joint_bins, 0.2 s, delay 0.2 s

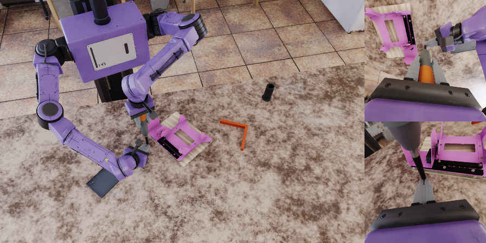R joints 82 19 75 58 119 97 -137, 502 -10 796, -54 61 -58, 75 67 0, 2. L joints 120 14 73 85 88 102 37, 493 -1 980, 1 0 -100, 8 -100 0, 30. Torso joints 656. Base. Camera 1162 -136 1932, -52 24 -82, 41 91 0

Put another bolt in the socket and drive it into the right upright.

128 128 128 128 128 128 128 0 128 129 128 130 128 127 129 0 128 128 128 128
